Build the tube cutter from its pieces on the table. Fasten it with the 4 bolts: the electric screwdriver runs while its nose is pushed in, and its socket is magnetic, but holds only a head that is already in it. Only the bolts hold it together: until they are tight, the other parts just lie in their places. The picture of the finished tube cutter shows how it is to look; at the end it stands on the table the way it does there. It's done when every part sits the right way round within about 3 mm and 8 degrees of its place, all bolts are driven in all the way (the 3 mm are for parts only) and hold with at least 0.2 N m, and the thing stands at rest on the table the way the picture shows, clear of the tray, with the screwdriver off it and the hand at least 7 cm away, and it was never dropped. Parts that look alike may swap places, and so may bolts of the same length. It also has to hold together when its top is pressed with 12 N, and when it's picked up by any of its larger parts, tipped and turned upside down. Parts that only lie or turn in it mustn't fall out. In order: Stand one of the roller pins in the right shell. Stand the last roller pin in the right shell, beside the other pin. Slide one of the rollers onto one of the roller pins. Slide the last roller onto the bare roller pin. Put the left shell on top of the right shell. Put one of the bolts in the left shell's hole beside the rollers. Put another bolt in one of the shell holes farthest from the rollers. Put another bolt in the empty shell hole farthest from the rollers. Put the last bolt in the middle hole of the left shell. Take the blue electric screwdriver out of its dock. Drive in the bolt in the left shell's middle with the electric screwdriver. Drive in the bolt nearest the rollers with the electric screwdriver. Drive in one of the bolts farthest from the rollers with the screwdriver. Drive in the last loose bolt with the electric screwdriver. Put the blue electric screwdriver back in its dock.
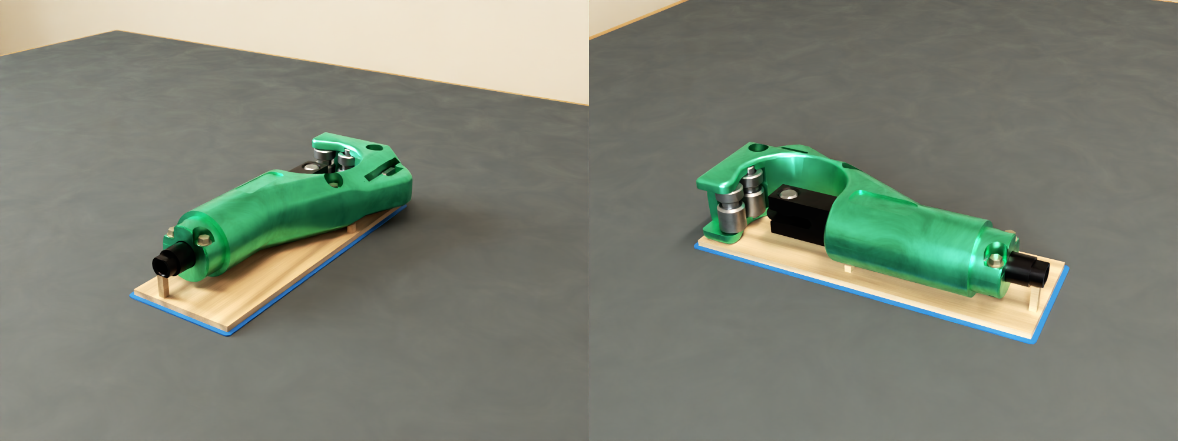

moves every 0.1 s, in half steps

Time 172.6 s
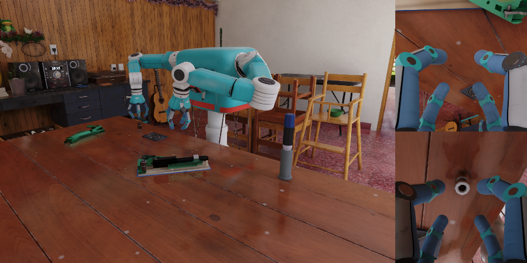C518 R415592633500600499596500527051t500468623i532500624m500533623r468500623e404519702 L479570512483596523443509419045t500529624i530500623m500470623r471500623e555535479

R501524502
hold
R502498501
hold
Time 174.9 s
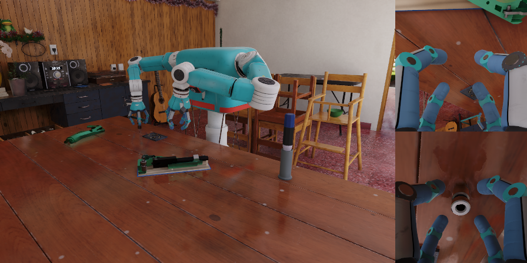C518 R414601633501600500596499528051t500468623i532500624m500533623r468500623e404524701 L479570512483596523443509419045t500529624i530500623m500470623r471500623e555535479

R503516503
hold
hold
Rt500503500i496500500m500496500r504500500
Rt500505500i494500500m500494500r505500500
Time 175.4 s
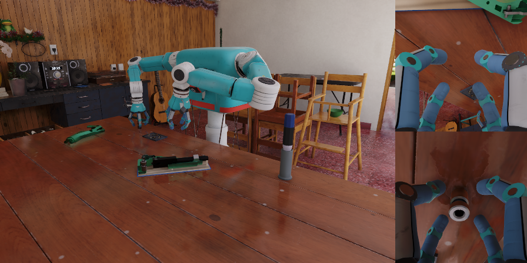C518 R415603633501600500596500528048t500469623i531500624m500531623r469500623e403524700 L479570512483596523443509419045t500529624i530500623m500470623r471500623e555535480

Rt500505500r505500500
Rt500505500i494500500m500494500r506500500
R500498500t500505500i494500500m500494500r505500500
Rt500505500i494500500m500494500r506500500
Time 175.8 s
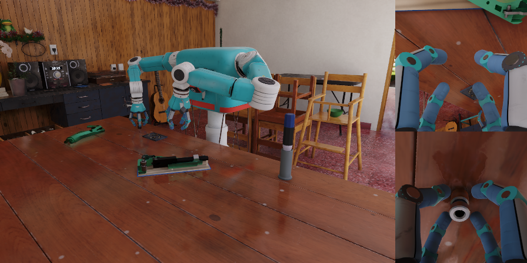C518 R414603633500600500596500528034t500476623i524500624m500524623r476500623e403524700 L479570512483596523443509419045t500529624i530500623m500470623r471500623e555535479

Rt500505500i494500500m500494500r506500500
R501496502t500505500i494500500m500494500r506500500
Rt500505500i494500500m500494500r506500500
Rt500505500i494500500m500494500r506500500
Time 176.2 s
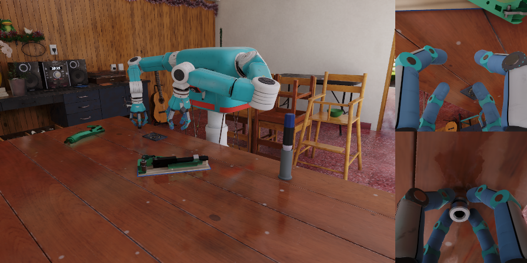C518 R414603633500600500596500528022t500482623i517500624m500517624r482500624e403524700 L479570512483596523443509419045t500529624i530500623m500470623r471500623e555535479

Rt500505500i494500499m500494499r506500499
Rt500505500i493500499m500494499r501500499
Rt500501500i498500499m500498499r503500499
Rt500504497i493500496m500493496r509500496
Rt500506496i491500495m500490495r512500495
Ri492500496m500492496
Rm500492496
Rt500506497i491500496m500491496r511500495
Rt500507497i490500495m500489495r512500494
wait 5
Rm499490495
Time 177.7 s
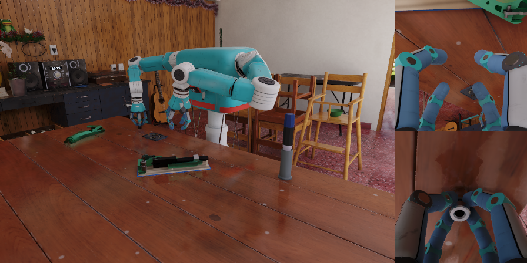C518 R414603633501600500596500528013t500486622i512500622m500513623r485500623e403524700 L479570512483596523443509419045t500529624i530500623m500470623r471500623e555535479

R501494502m499490495 L501494502
R501482502m499490495 L501484502
R500464500m499490495 L502472501
R500446500m499489495 L504462499
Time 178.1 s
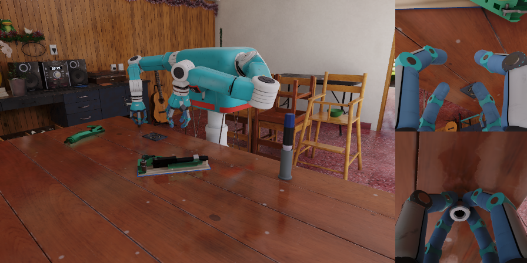C518 R414599634501600500596500528013t500486623i512500622m500513623r486500623e404522701 L479568512483596523443509419045t500529624i530500623m500470623r471500623e555534479

R502436501m499489495 L502458501
R502434501m499489495 L501464502
R502440499m499489494 L501476502
R502452499m499489494 L500486500
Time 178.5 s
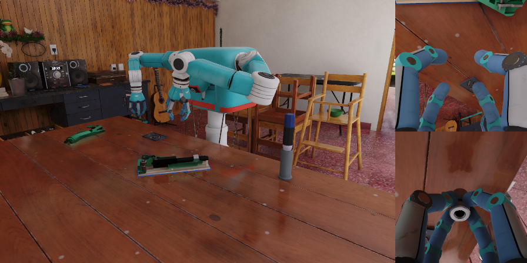C518 R414586634500600500596500528013t500486622i512500622m500513623r486500623e405514703 L479561512483596523443509419045t500529624i530500623m500470623r471500623e554531479

R504468499m499489494
R502484501m499489495
R501492502i491499496m499489495
Ri491499496m499489495
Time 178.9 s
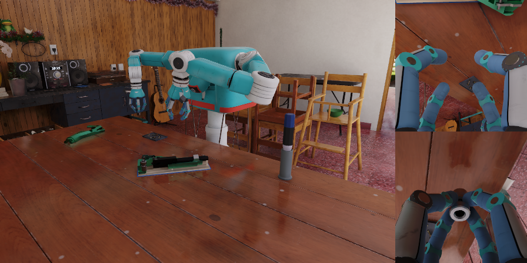C518 R415582634500600500596500528013t500486623i512500622m500513623r486500623e405512703 L479560512483596523443509419045t500529624i530500623m500470623r471500623e554530479

Rt500507496i491499496m499489494
Rm499489494r511499495
R501498498m499489494r511499495 L504496501 B500500505
R499496490500498500500m499489494r511499495 L512496497500498500500 B500500514
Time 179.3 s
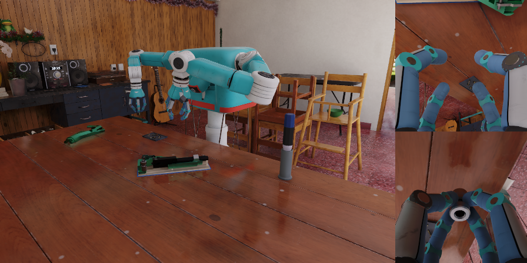C518 R415582633501600500596500529013t500486622i512500623m500513623r486500623e404513703 L479560512483596523443509418045t500529624i530500623m500470623r471500623e554530479

R498496478500494500500m499489494r511499495 L524496491500494500500 B500500528
R499496467501492502500m499489494r511499495 L536498487500490500500 B500501540
R501498460501490502500i491499496m499489494r511499495 L540498486500490500500 B500502549
R503498460500490500500i491499496m499489494r511499495 L538498487500492500500 B500503558
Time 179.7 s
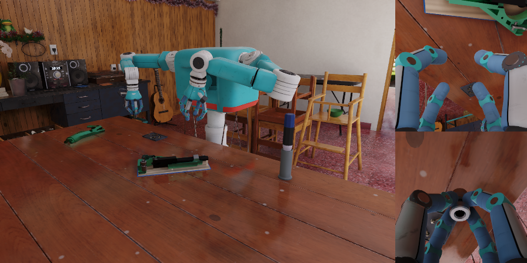C518 R413582615500600500590500544013t500486622i512500623m500513623r486500623e392516683 L497560506479596519457509410045t500529624i530500623m500470623r471500623e576529484

R506496463500492500500i491499496m499489494r511499495 L539498491500492500500 B500505565
R509496468500494500500m498489494r511499495 L535496492500492500500 B500507570
R511496474500494500500m498489494r511499495e495504470 L529496493500494500500 B500509573
R511496482m498489494r511499495 L522498496 B500512573
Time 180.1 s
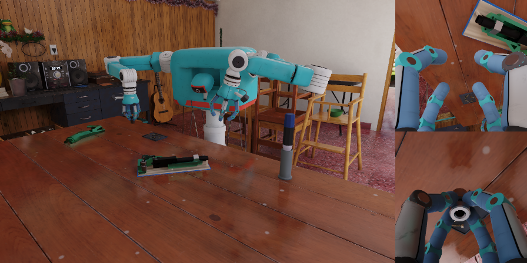C518 R417582587500600500575500566013t500486622i512500623m500513623r486500623e379519647 L526560504475596513483509402045t500529624i530500623m500470623r471500623e610526502

R511496488498498501500m498489494r511499495 L518498497500498500500 B500514573
R509498495m498489494r511499495 L512498497 B501517570
R508498500500500500500m498489494r511499495 L505496494500502500500 B502519565
R506498507500502500500i491499496m498489494r511499495 L498496494 B502522558
